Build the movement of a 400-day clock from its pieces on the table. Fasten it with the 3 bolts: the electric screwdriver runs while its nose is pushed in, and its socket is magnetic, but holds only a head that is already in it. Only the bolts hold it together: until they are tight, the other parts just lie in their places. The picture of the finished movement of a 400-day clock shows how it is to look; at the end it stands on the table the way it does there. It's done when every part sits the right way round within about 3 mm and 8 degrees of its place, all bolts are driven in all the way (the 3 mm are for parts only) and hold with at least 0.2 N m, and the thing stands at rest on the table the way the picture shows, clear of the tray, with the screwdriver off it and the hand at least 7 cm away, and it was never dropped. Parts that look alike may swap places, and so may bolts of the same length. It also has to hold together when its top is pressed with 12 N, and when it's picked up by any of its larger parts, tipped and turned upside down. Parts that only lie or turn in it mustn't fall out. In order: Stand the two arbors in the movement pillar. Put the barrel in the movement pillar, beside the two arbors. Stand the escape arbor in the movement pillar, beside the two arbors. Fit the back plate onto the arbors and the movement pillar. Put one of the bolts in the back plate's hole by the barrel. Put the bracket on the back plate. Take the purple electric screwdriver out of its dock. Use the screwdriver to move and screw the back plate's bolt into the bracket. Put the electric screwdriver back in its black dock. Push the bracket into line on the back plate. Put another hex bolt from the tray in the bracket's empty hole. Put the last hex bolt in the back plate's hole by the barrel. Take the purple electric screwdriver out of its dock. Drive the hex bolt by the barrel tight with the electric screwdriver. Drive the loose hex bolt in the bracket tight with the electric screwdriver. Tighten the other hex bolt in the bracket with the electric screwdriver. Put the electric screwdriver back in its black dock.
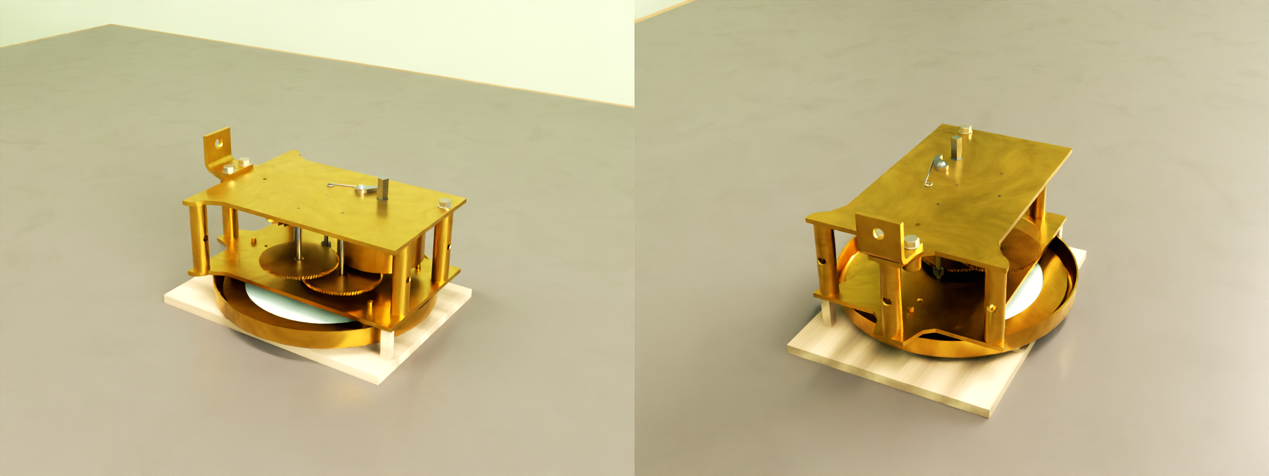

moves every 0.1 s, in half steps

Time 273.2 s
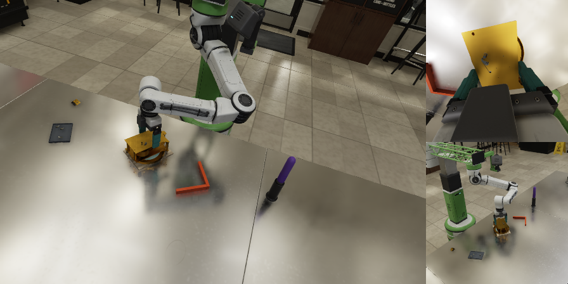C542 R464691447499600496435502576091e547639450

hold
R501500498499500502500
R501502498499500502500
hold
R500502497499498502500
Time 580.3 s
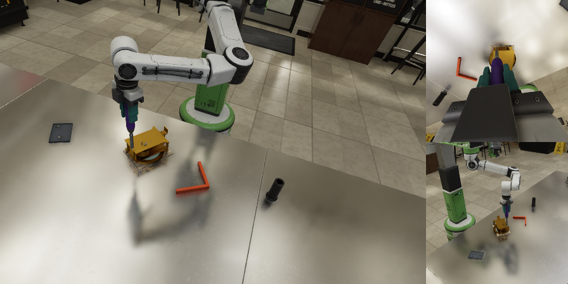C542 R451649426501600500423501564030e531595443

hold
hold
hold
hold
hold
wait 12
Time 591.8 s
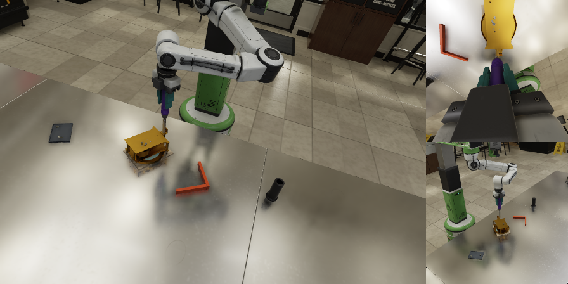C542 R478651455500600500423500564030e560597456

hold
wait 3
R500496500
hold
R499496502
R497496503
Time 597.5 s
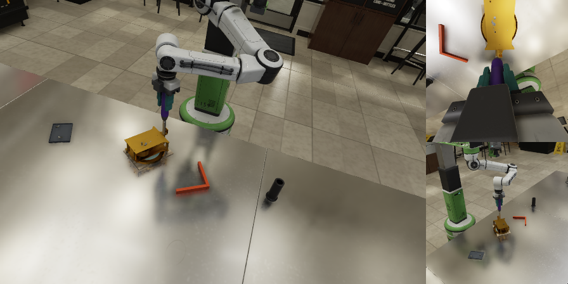C542 R477654455500600500423501564030e559598457

hold
hold
hold
hold
hold
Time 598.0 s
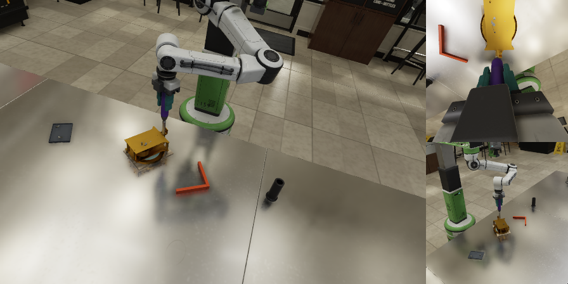C542 R477654455500600500423500564030e560598457

R502506501
hold
hold
hold
hold
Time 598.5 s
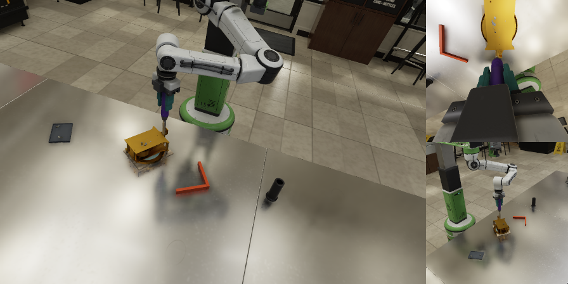C542 R477654455500600499423501564030e560598457

R500504503
R502500501
R499498502
R500502503
R499508502
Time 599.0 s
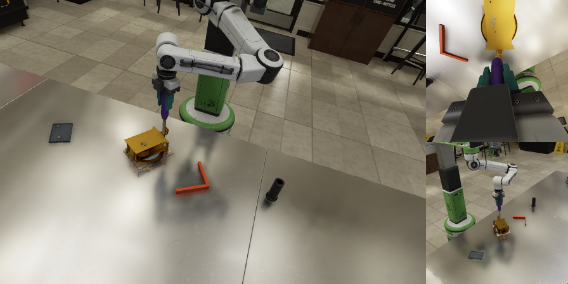C542 R478653455500600500423500564030e560598457

hold
R500508500
R503506503
R502506504
hold
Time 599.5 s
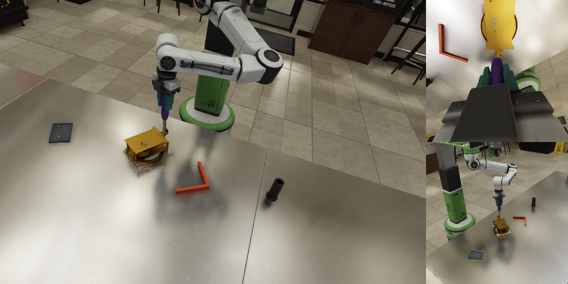C542 R478654455500600500423500564029e560598457

hold
hold
hold
hold
hold
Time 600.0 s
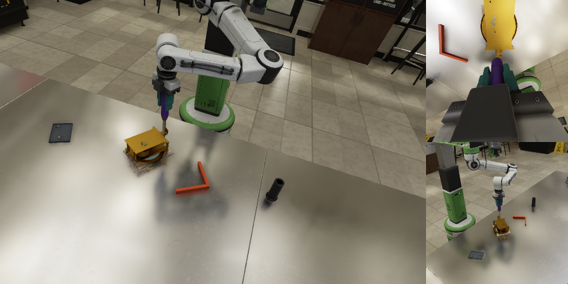C542 R478654455500600500423500564029e560598457

hold
hold
hold
hold
hold
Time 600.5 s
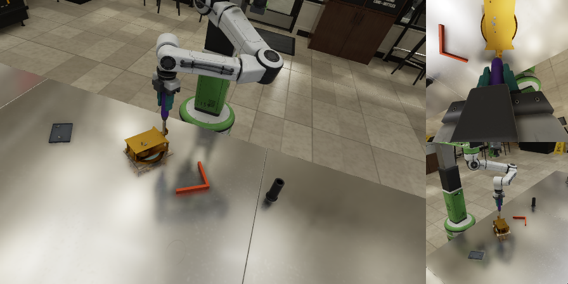C542 R478654455500600499423500564029e560598457

hold
hold
hold
hold
R500502503
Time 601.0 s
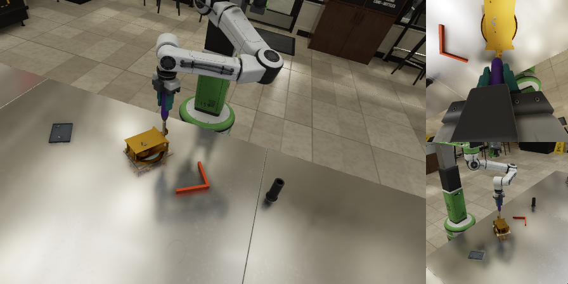C542 R478654455500600499423500564029e560598457

R500500503
R502500501
R502504501
R502508501
R500510503
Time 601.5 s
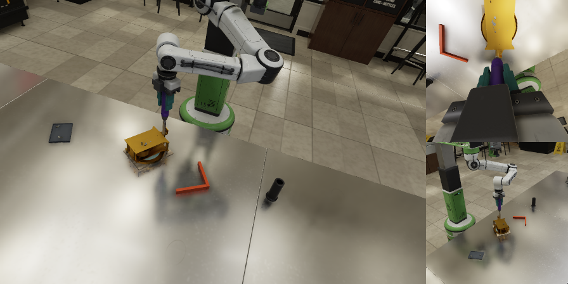C542 R478654455500600500423500564029e560598457

hold
R499506502
hold
R500506503
hold
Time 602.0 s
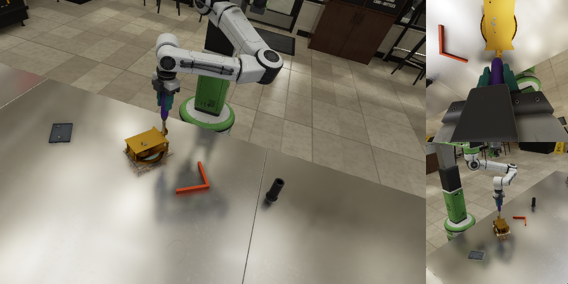C542 R477654455500600500423500564029e560599457

R502506501
hold
hold
hold
hold
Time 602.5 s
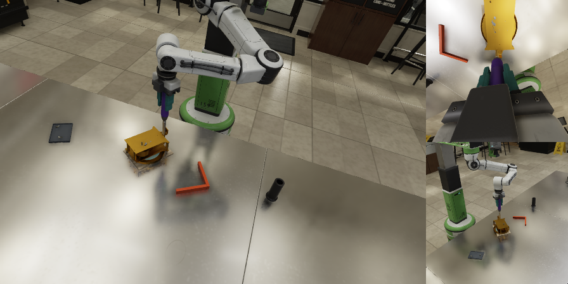C542 R478654455500600499423500564029e560599457

hold
hold
hold
hold
hold
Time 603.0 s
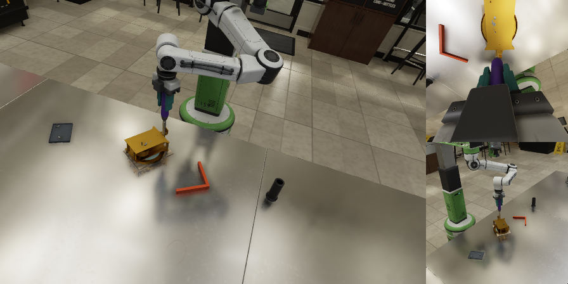C542 R478654455500600499423500564029e560599457

hold
hold
R500504503
R500500503
R502500501
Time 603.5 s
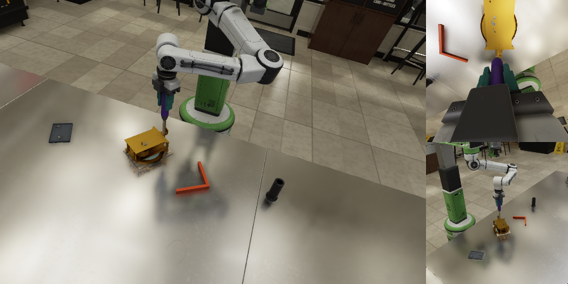C542 R478654455500600500423500564029e560598457

R500504503
hold
R499508502
hold
R502506501
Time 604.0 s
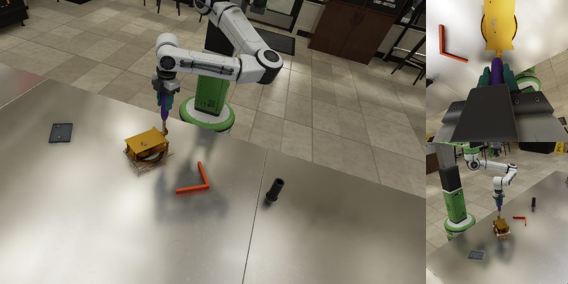C542 R477654455500600499423500564029e560599457

R504506501
hold
R500506503
hold
hold
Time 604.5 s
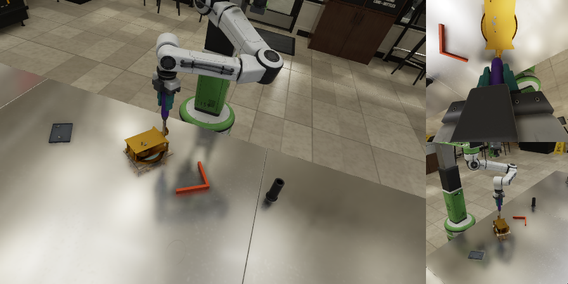C542 R478654455500600500423501564029e560599457

hold
hold
hold
hold
hold
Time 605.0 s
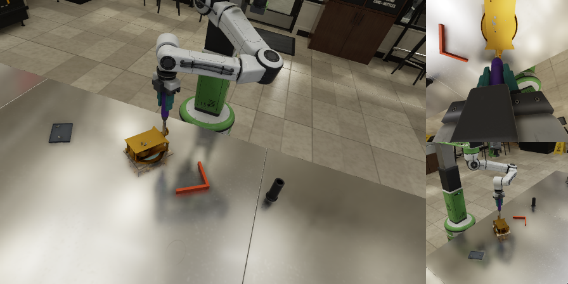C542 R478654455500600500423501564029e560599457

R500504503
hold
hold
hold
hold
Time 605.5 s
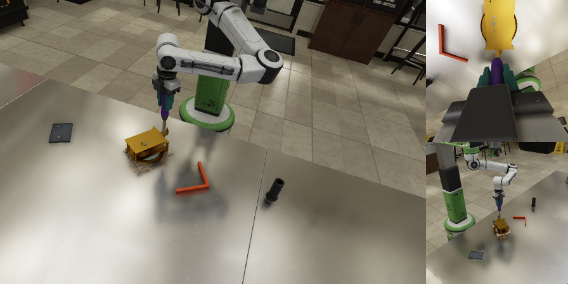C542 R478654455500600500423500564029e560599457

hold
R500500503
R500498503
R500502500
R498506499
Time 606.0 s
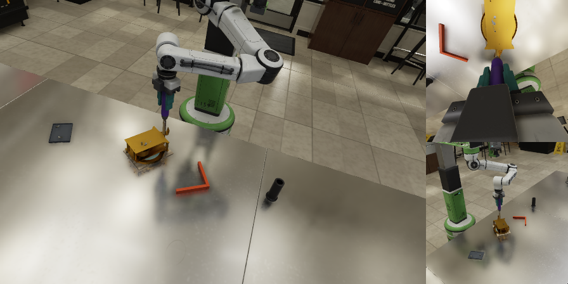C542 R478653455501600500423501564029e560598457

R500508500
R502508501
R500506503
R499506504
R499508502
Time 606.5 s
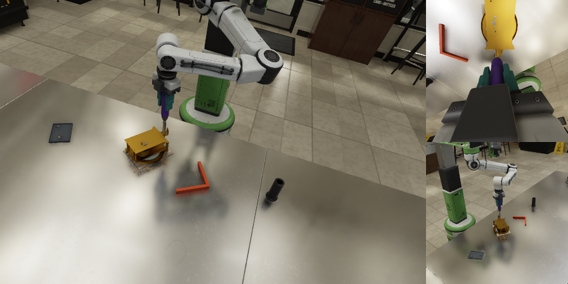C542 R478654455501600499423501563029e560599457

hold
hold
hold
hold
hold
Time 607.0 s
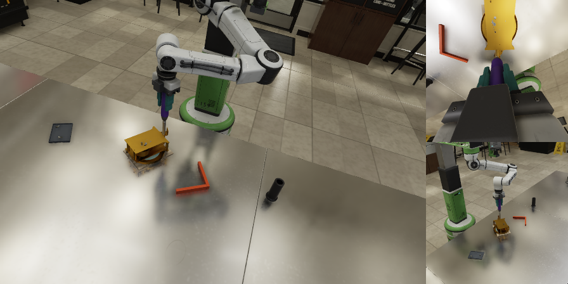C542 R478654455500600500423501564029e560599457

hold
hold
hold
hold
hold
